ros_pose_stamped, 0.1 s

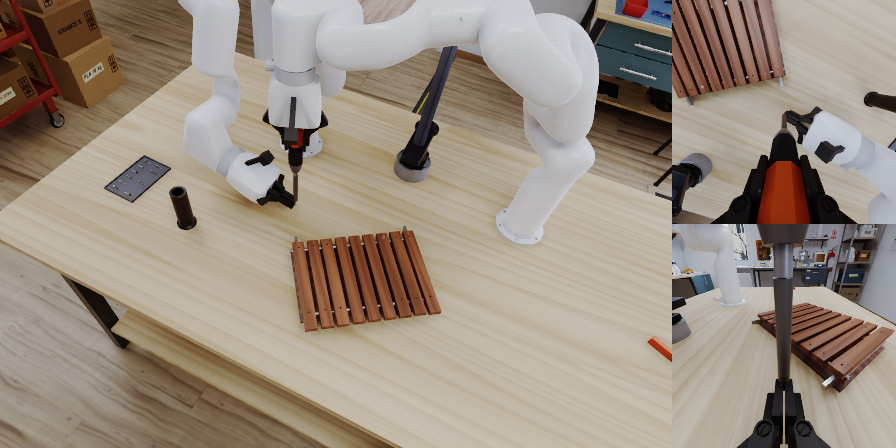R 329 -229 75, 0 96 -29, 100 0 0, 2. L 329 -205 278, -1 1 -100, 40 -91 -1, 31. Camera 958 134 887, -59 -21 -78, -42 90 8
right_pose: {position: {x: 0.3294, y: -0.2292, z: 0.0748}, orientation: {x: -0.569, y: -0.566, z: -0.421, w: 0.423}}
right_gripper: {position: 0.0016}
left_pose: {position: {x: 0.3288, y: -0.2048, z: 0.2782}, orientation: {x: -0.978, y: -0.206, z: 0.002, w: 0.003}}
left_gripper: {position: 0.0306}

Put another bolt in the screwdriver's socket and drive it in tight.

right_pose: {position: {x: 0.3293, y: -0.2294, z: 0.0757}, orientation: {x: -0.567, y: -0.566, z: -0.422, w: 0.424}}
right_gripper: {position: 0.0001}
left_pose: {position: {x: 0.3288, y: -0.2048, z: 0.2777}, orientation: {x: -0.978, y: -0.206, z: 0.001, w: 0.003}}
left_gripper: {position: 0.0000}
